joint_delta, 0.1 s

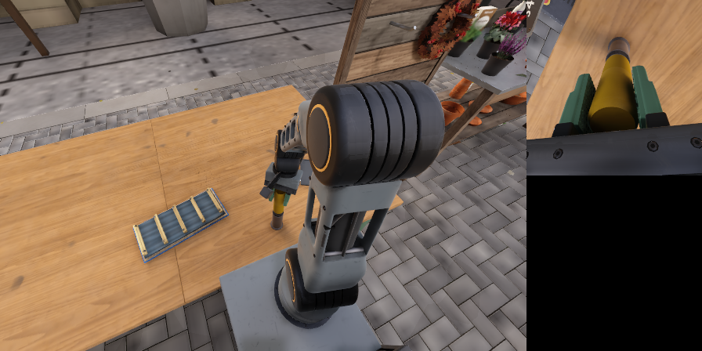R joints 15 5 137 9 52 22, 314 -44 203, -19 18 -96, 69 72 0, 36. Torso joints 514. Base. Camera 9 138 774, 56 -23 -79, -38 -92 0

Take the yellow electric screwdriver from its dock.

R500497499499504501490
